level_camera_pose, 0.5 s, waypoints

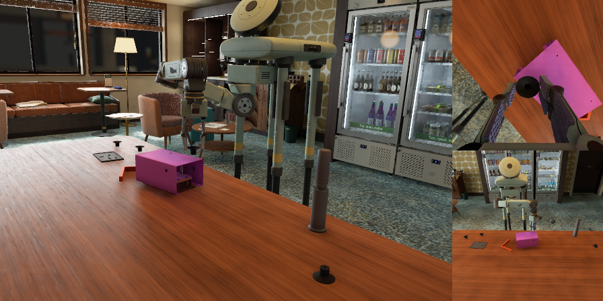R -103 264 1162, -1 100 -1, -99 -1 -15, 44. Base. Camera 419, 1 24 97, 100 -2 0
R474566541499600499401499485044 B500500500

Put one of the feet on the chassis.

R474569541500600500401500485039
